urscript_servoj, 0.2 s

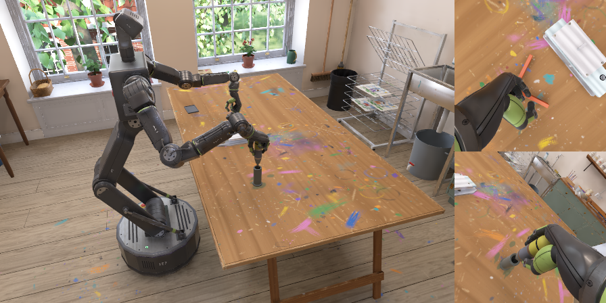R joints 22 48 1 93 59 -76 -12, 517 -412 184, 3 5 -100, 96 27 5, 26, tips 16 28 124, 25 68 125, 6 69 125, -10 44 56, -22 42 51. L joints 56 14 -29 41 47 -95 2, 548 196 83, -67 -14 -73, -74 23 63, 3, tips 18 -34 106, 18 -60 108, 7 -44 74, -10 -40 66, -21 -39 60. Torso joints 458. Base. Camera 92 -1551 980, 20 81 -55, 96 -26 -3
servoj([0.3813, 0.8362, 0.0147, 1.6206, 1.0337, -1.3257, -0.2112]) # right
rq_move(186) # right
set_thumb([0.016, 0.028, 0.124]) # right
set_index([0.025, 0.068, 0.125]) # right
set_middle([0.006, 0.069, 0.125]) # right
set_ring([-0.010, 0.044, 0.056]) # right
set_little([-0.022, 0.042, 0.051]) # right
servoj([0.9834, 0.2530, -0.5115, 0.7114, 0.8254, -1.6534, 0.0429]) # left
rq_move(246) # left
set_thumb([0.018, -0.034, 0.106]) # left
set_index([0.018, -0.060, 0.108]) # left
set_middle([0.007, -0.044, 0.074]) # left
set_ring([-0.010, -0.040, 0.066]) # left
set_little([-0.021, -0.039, 0.060]) # left
set_torso([0.458])
set_base([0.000, 0.000, 0.0000])

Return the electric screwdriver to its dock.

servoj([0.3576, 0.8234, 0.0123, 1.6058, 1.0240, -1.2913, -0.2292]) # right
rq_move(226) # right
set_thumb([0.018, 0.053, 0.114]) # right
set_index([0.022, 0.054, 0.121]) # right
set_middle([0.006, 0.056, 0.121]) # right
set_ring([-0.010, 0.043, 0.056]) # right
set_little([-0.021, 0.042, 0.051]) # right
servoj([0.9829, 0.2533, -0.5114, 0.7124, 0.8256, -1.6537, 0.0430]) # left
rq_move(247) # left
set_middle([0.006, -0.044, 0.073]) # left
